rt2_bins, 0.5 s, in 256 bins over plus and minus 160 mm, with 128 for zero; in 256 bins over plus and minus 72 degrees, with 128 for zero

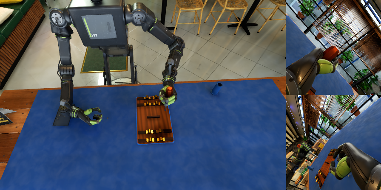R 512 -5 103, -31 95 -1, 95 31 1, 2, tips 18 34 106, 18 60 108, 6 44 74, -10 41 66, -21 39 59. L 550 293 264, 64 -77 5, -76 -64 -11, 0, tips 35 -64 102, 20 -37 68, 5 -36 68, -9 -32 64, -22 -30 62. Base. Camera 860 225 824, -53 0 -85, 4 100 -2

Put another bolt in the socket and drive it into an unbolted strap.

0 124 126 97 85 113 165 250 128 128 128 128 128 128 128 128 128 128 128 128 128 128 128 128 128 128 128 128 128 255 128 128 128 128 128 128 128 128 128 128 128 128 128 128 128 128 128 128
